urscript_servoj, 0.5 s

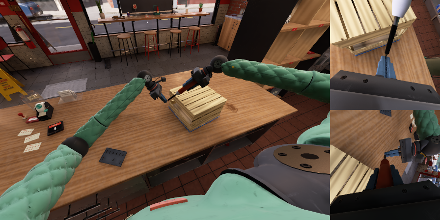R joints 46 83 -50 122 -72 50 -127, 648 -375 1094, 30 64 -71, 30 64 70, 31. L joints 53 7 -58 89 76 -86 133, 703 -256 977, -25 -52 -81, -90 43 0, 2. Torso joints 762. Base. Head -21 46. Camera 138 -37 1522, 64 -25 -73, -36 -93 0
servoj([0.8016, 1.4436, -0.8798, 2.1271, -1.2587, 0.8793, -2.2104]) # right
rq_move(184) # right
servoj([0.9223, 0.1181, -1.0165, 1.5571, 1.3330, -1.5091, 2.3145]) # left
rq_move(251) # left
set_torso([0.762])
set_base([0.000, 0.000, 0.0000])
set_head([-0.3705, 0.8017])

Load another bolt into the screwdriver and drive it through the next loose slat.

servoj([0.8013, 1.4447, -0.8791, 2.1274, -1.2555, 0.8774, -2.2126]) # right
rq_move(207) # right
servoj([0.9292, 0.1063, -1.0154, 1.5578, 1.3325, -1.5134, 2.3288]) # left
rq_move(255) # left
set_base([0.000, 0.000, -0.0002])
